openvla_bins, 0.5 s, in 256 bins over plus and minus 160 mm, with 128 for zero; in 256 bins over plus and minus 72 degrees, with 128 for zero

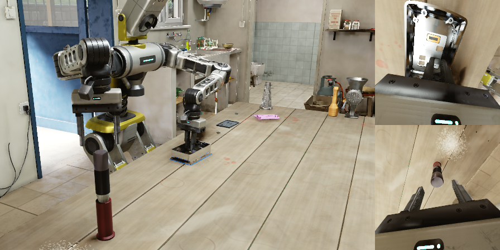R -212 35 886, -1 96 28, -98 4 -19, 70. L 10 87 1513, -7 96 27, -81 -21 55, 17. Base. Camera 553, 1 -96 -29

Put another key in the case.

128 128 128 128 128 128 161 129 135 131 128 128 128 16 128 128 128
